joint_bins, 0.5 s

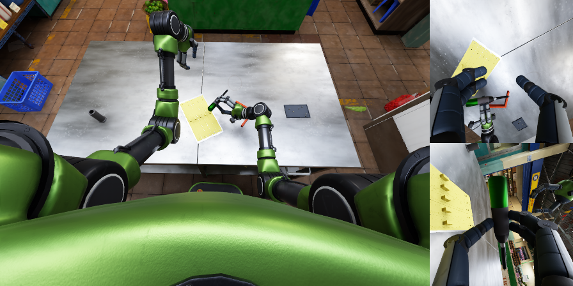R joints -3 6 88 52 -77 -64, 584 14 901, 40 91 7, 12 -12 99, 23, tips 0 -21 144, 12 19 145, -12 19 145. L joints -3 36 97 16 -86 158, 708 158 1049, 16 -1 -99, 86 -49 14, 50, tips 0 34 145, 12 -33 146, -12 -33 146. Torso joints 597. Base. Camera 91 3 1577, 36 2 -93, 6 -100 0

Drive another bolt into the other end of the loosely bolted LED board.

114 128 120 151 145 156 16 128 128 128 128 128 128 128 128 128 128 128 128 128 128 128 101 128 128 128 128 128 128 128 128 128 128 128 128 128
